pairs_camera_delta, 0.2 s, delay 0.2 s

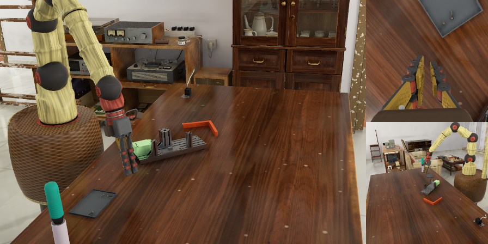R -182 156 1481, 21 96 20, -56 -6 83, 11. Base. Camera 809, -4 -92 -39

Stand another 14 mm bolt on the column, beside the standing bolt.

position x=-38 y=+28 z=-13 rotation rx=+11.4 ry=+25.3 rz=+10.1 grip=-1 | base forward=+0 left=+0 turn_left=+0.0
